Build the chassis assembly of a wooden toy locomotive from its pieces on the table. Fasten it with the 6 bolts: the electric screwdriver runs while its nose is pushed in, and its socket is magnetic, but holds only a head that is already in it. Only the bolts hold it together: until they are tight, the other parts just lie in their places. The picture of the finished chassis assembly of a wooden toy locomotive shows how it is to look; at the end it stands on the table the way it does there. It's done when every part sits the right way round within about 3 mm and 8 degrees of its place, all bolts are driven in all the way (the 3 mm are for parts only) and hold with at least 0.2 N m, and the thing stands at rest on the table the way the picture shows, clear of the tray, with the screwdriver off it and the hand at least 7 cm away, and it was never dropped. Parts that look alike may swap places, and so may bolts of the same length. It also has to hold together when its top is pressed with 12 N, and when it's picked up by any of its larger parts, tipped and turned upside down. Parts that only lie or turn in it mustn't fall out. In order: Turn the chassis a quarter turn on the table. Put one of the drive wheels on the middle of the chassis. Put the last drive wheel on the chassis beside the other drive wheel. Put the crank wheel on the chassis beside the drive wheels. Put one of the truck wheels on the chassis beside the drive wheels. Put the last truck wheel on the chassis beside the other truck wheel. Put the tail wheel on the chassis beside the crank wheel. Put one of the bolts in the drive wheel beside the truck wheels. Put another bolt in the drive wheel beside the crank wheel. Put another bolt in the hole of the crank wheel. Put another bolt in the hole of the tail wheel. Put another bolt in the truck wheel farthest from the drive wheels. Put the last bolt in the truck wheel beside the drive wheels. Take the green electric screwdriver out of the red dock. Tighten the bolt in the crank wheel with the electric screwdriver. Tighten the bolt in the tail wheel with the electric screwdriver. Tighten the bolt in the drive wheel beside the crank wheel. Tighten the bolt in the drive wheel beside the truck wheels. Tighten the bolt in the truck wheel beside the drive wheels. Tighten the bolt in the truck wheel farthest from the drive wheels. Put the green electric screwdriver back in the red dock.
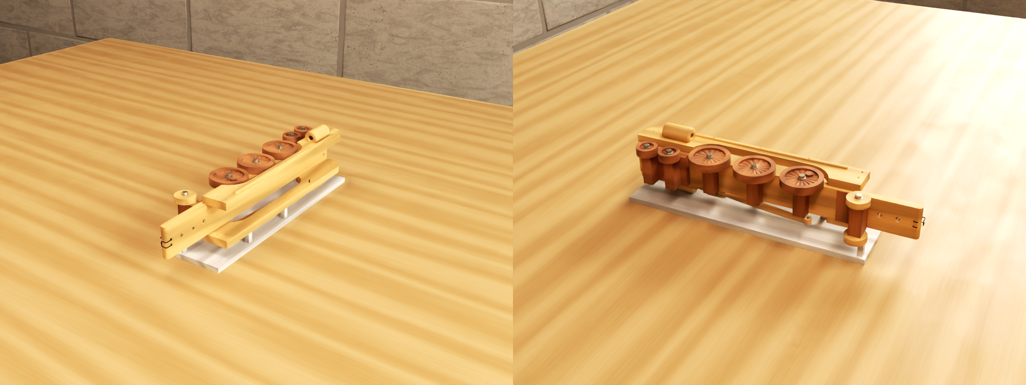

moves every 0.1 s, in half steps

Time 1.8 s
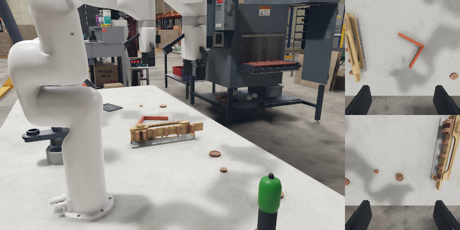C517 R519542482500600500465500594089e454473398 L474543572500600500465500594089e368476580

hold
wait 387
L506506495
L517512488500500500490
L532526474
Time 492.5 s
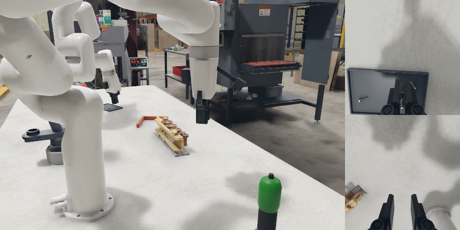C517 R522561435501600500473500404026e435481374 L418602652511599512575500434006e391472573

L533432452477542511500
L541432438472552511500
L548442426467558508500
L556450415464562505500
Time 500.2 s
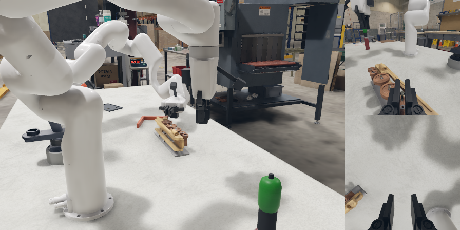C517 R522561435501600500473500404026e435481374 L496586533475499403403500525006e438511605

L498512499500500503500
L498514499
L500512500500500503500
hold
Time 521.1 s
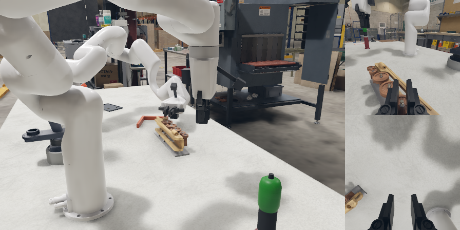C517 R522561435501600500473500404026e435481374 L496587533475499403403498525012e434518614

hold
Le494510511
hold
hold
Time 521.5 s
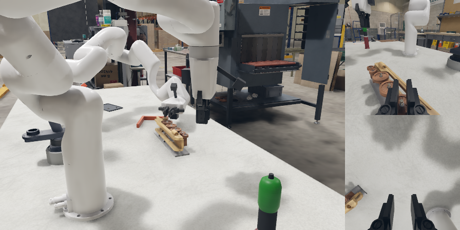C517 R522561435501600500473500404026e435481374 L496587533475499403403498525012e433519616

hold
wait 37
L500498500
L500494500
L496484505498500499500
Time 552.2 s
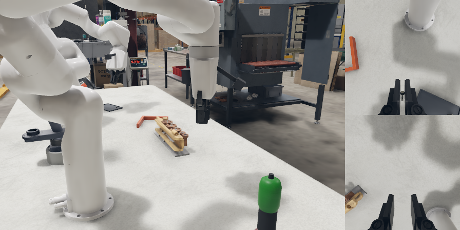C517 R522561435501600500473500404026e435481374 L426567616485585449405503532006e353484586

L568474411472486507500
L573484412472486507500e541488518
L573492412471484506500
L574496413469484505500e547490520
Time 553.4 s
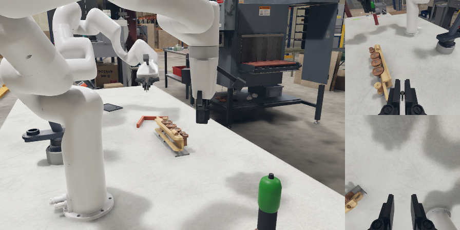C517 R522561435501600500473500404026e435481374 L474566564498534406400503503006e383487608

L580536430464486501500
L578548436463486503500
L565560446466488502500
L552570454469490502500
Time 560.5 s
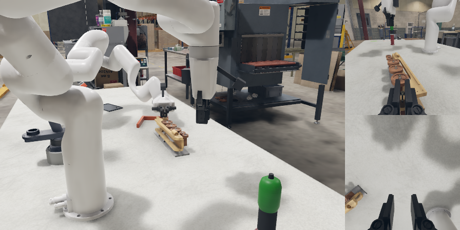C517 R522561435501600500473500404026e435481374 L492590548509500400400500491006e407522631

hold
L500504500
hold
hold
hold
L500502500
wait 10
Le483524512
hold
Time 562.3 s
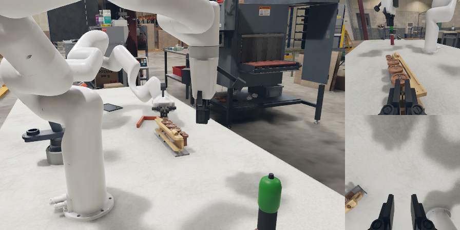C517 R522561435501600500473500404026e435481374 L492590548508500400400501492006e406524632

hold
L500504500
hold
hold
hold
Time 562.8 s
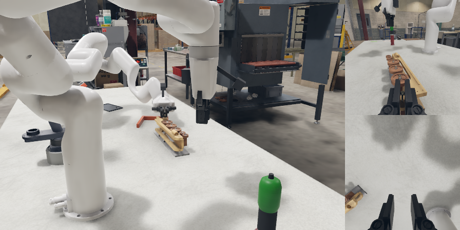C517 R522561435501600500473500404026e435481374 L492590548508500400400501492006e405526633

hold
hold
hold
L500502500
hold
hold
hold
hold
hold
L499504502
hold
L499502502
hold
L500504500
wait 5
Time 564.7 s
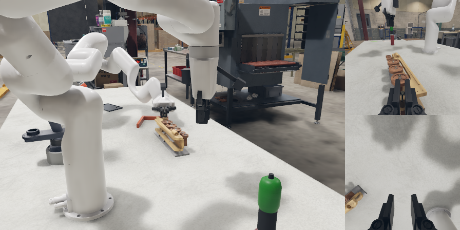C517 R522561435501600500473500404026e435481374 L492590548508500400400501492006e405526633

Le491512506
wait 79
L500502500
hold
L499500502
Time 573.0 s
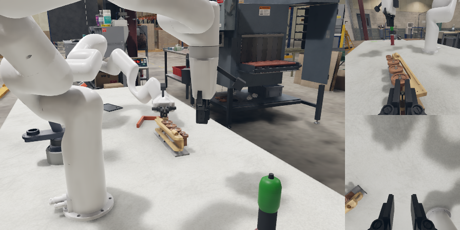C517 R522561435501600500473500404026e435481374 L492590548509500400400500491006e404528634

hold
hold
L500498500
hold
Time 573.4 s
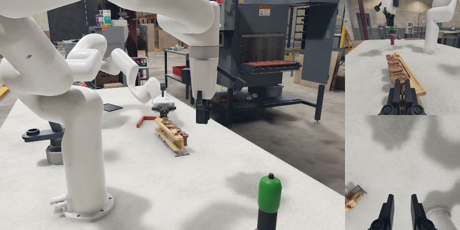C517 R522561435501600500473500404026e435481374 L492590548509500400400500491006e404527634

hold
hold
Le495506504
hold
hold
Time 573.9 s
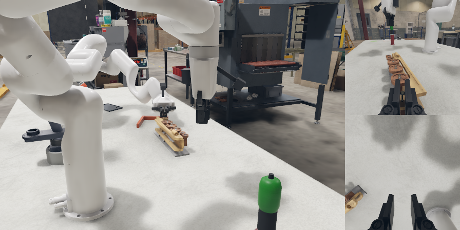C517 R522561435501600500473500404026e435481374 L492590548509500400400500491006e403528634

hold
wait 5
L500502500
hold
L500504500
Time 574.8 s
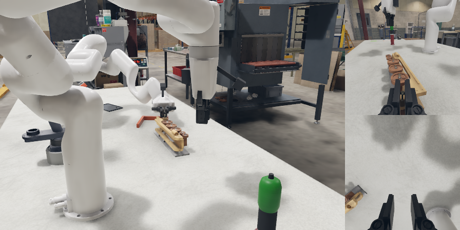C517 R522561435501600500473500404026e435481374 L492590548509500400400500491006e403528634

hold
L500504500
hold
L500504500
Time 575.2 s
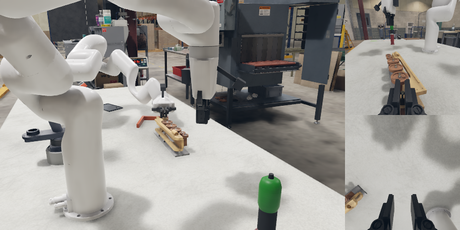C517 R522561435501600500473500404026e435481374 L492591548509500400400500491006e403529634

hold
L500504500
L500504500
hold
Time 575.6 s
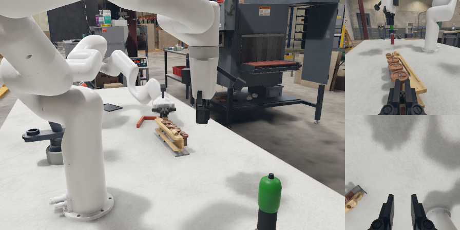C517 R522561435501600500473500404026e435481374 L492591548509500400400500491006e404529634

L500502500
L500504500
hold
hold
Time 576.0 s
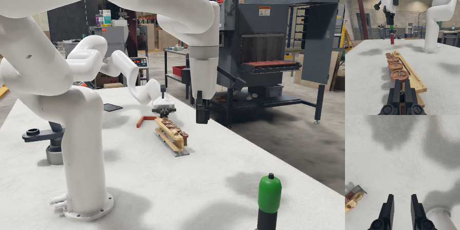C517 R522561435501600500473500404026e435481374 L492592548509500400400500491006e404529634

L500502500
hold
hold
hold
Le488516506
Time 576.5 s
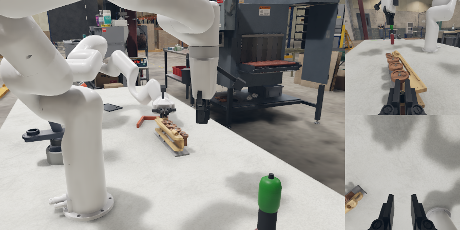C517 R522561435501600500473500404026e435481374 L492592548508500400400500492006e404530634

hold
hold
hold
hold
hold
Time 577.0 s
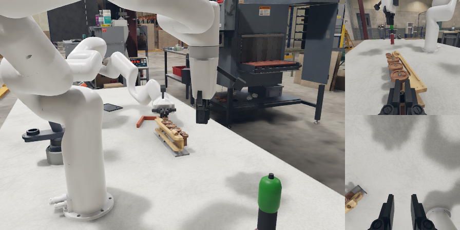C517 R522561435501600500473500404026e435481374 L492592548509500400400500491006e402532635

hold
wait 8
L500502500500500500505
hold
hold
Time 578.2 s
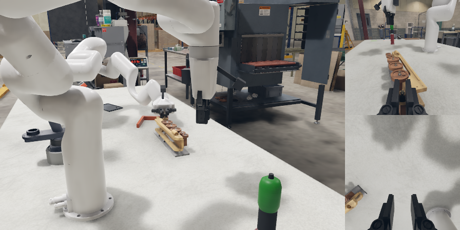C517 R522561435501600500473500404026e435481374 L492592548509500400400500491012e402532635

hold
L500496500
L500492500
L500488500
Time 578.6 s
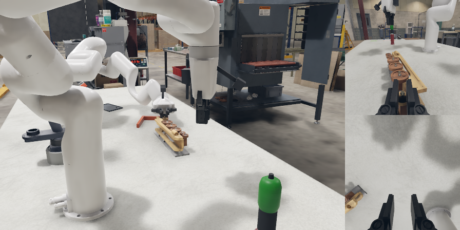C517 R522561435501600500473500404026e435481374 L492592548509500400400500491012e402531635

L500482500
L500482500
L500484500
L500492500
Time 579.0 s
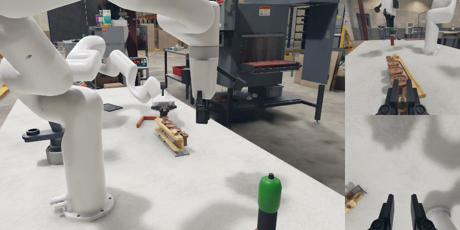C517 R522561435501600500473500404026e435481374 L492588548509500400400500491012e401530635

hold
L500498500
hold
hold
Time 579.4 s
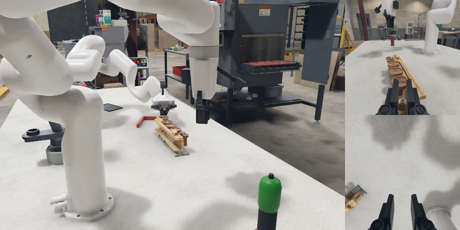C517 R522561435501600500473500404026e435481374 L492588548509500400400500491012e401529635

Le492510504
hold
hold
hold
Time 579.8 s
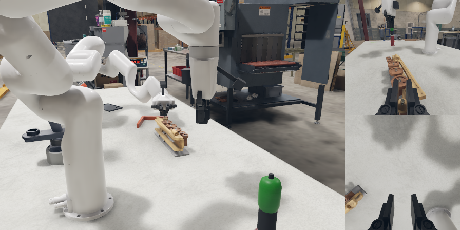C517 R522561435501600500473500404026e435481374 L492588548509500400400500491012e400531635

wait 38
L500494500
L498490503502500504500
L491484508504500511500
L481484518508500523500
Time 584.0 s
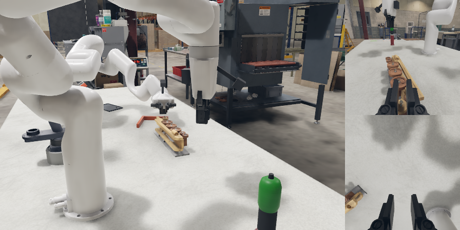C517 R522561435501600500473500404026e435481374 L491586549509502400400497491012e399528635

L472488534510500540500
L461496546515498554500
L452504551520496564500
L447508555522494568500
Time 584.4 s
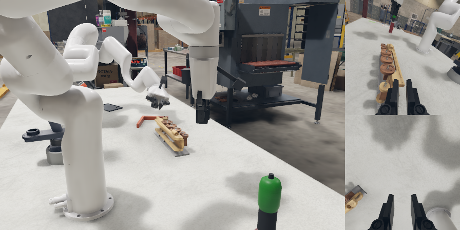C517 R522561435501600500473500404026e435481374 L485584556508513401406469489012e394511629

L447510558520490570500
L445510561522486571500
L446510559522484568500
L449508562523482567505
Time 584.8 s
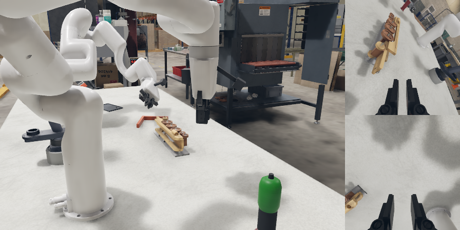C517 R522561435501600500473500404026e435481374 L472587570505534406439426470012e391493616

L449508559523480567500
L449508559524478565500
L446510562525474563500
L448510561525472561500
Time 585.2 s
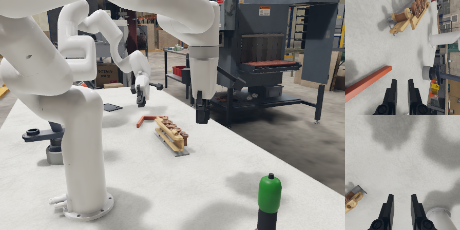C517 R522561435501600500473500404026e435481374 L461589583500551414485415450017e392483602

L448508561527468560500
L446510559527464560500
L448510556527462557500
L445510557528460556500
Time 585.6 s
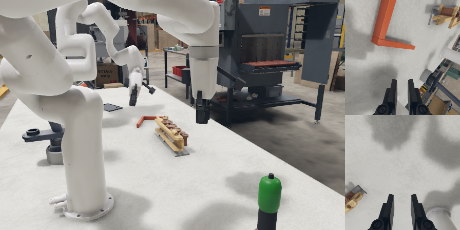C517 R522561435501600500473500404026e435481374 L450591595496566425535430437017e394477590

L448506561531458553500
L446506562530456550500
L448506561530456547500
L446508559531452548500
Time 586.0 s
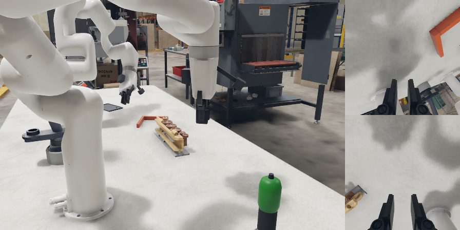C517 R522561435501600500473500404026e435481374 L439592608491578438575464444017e394474582

L449508559532450544500
L446508559535450541500
L446510562536448539500
L446510562535446536500
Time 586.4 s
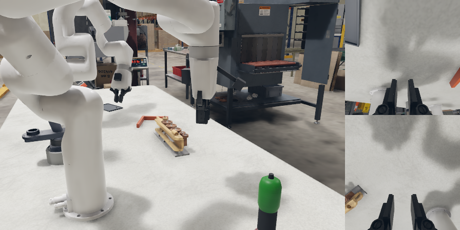C517 R522561435501600500473500404026e435481374 L428594621486588454596501473017e394473577

L446508562538444533500
L450504557537444530500
L451506556538442526500
L450508557539442524500
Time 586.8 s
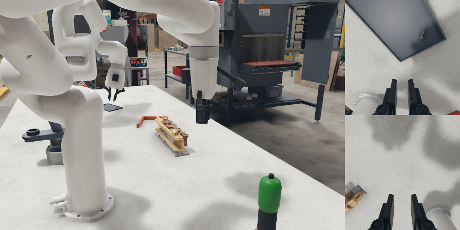C517 R522561435501600500473500404026e435481374 L417595634482594472595524518017e394473573

L446508559541440523500
L446506562541442518500
L446506562542440514500
L449508559542442511500
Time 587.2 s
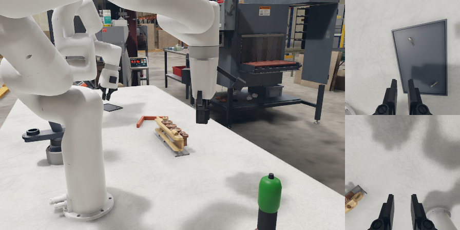C517 R522561435501600500473500404026e435481374 L405596646477597490573524563017e392472573

L447510558541442508500
L453512550538448506500
L463512543532458504500
L479514529523472502500
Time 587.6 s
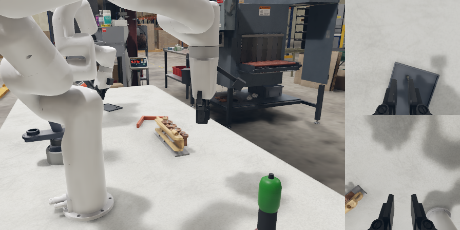C517 R522561435501600500473500404026e435481374 L396598657473596507543506590017e390473576

L486514515514484501500
L494510508
L499506502503498500500
hold
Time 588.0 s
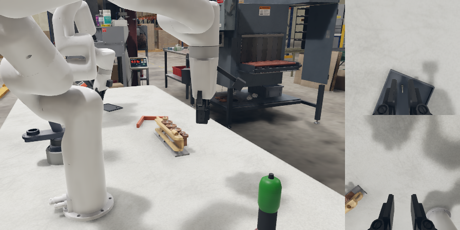C517 R522561435501600500473500404026e435481374 L394601659472595511536500593017e389473579

hold
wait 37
L500500500500500500495
L500504500
L500510500499498502500
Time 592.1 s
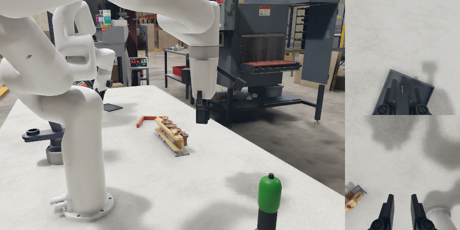C517 R522561435501600500473500404026e435481374 L394601659472595511536500593012e389473579

L501518498499496502506
L501524498502496501500
L501526498
L500522500500498500500
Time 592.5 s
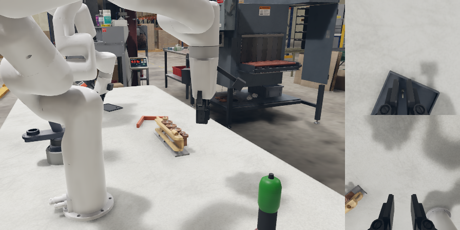C517 R522561435501600500473500404026e435481374 L394606659471595510534500594012e388474583

L500514500
L500508500
hold
hold
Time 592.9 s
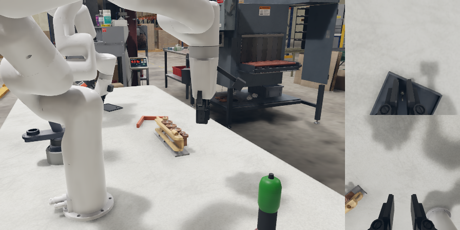C517 R522561435501600500473500404026e435481374 L394608659471595510533500594012e387475586

hold
hold
Le512500497
hold
hold
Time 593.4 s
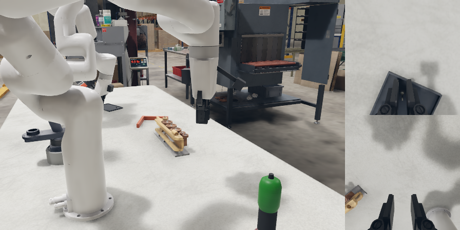C517 R522561435501600500473500404026e435481374 L394607659471595510533500594012e389475585

hold
L500502500
L500504500
hold
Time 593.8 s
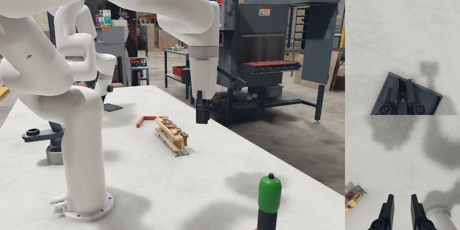C517 R522561435501600500473500404026e435481374 L394608659471595510533500594012e389475586

L502502501
L500504500
hold
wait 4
Le509500502
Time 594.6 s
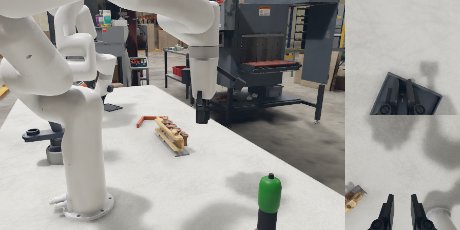C517 R522561435501600500473500404026e435481374 L394608659471595510533500594011e389475586

hold
hold
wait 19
L498502499500500500494
hold
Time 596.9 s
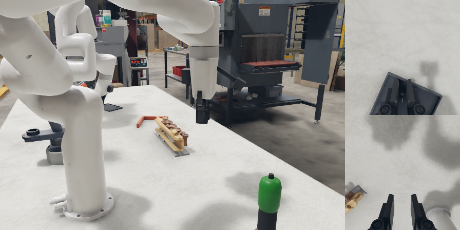C517 R522561435501600500473500404026e435481374 L394608659471595510533500594012e390475586

hold
hold
L500500500
hold
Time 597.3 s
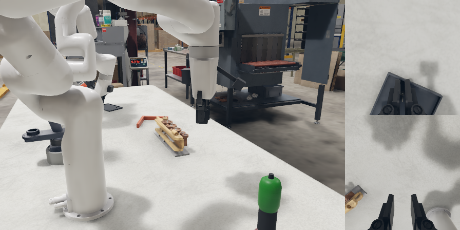C517 R522561435501600500473500404026e435481374 L394608659471595510533500594006e390475586

hold
hold
L500502500
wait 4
Le510500500
hold
hold
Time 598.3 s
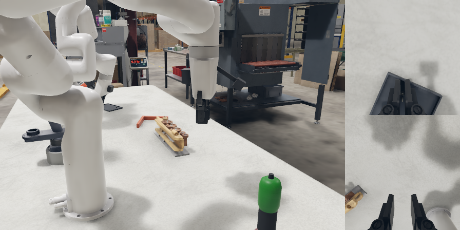C517 R522561435501600500473500404026e435481374 L394608659471595510533500594006e391475585

L501500498
L502498497
L508496493
L512494491
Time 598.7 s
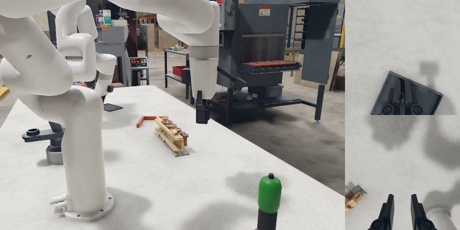C517 R522561435501600500473500404026e435481374 L394608659471595510533500594006e391475585

L516498489
L513502490
L509504492
L505502496
